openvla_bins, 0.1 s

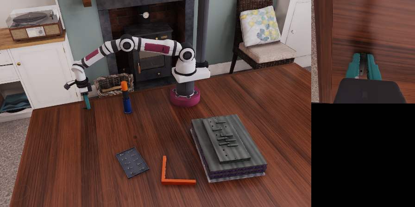R -380 13 1422, 5 81 59, 29 55 -78, 12. Camera 1604, -5 -81 -59

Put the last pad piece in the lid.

128 128 128 128 128 128 29
